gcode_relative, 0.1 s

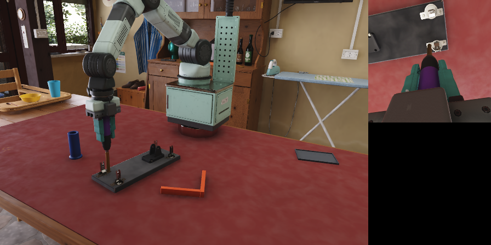R 555 -48 909, 0 1 -100, 99 -15 0, 30. Camera 1125 572 1240, -82 -47 -33, -51 86 2

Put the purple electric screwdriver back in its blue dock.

G91 G1 X0.0 Y0.0 Z0.0 A0.0 B0.0 C0.0 S0.4
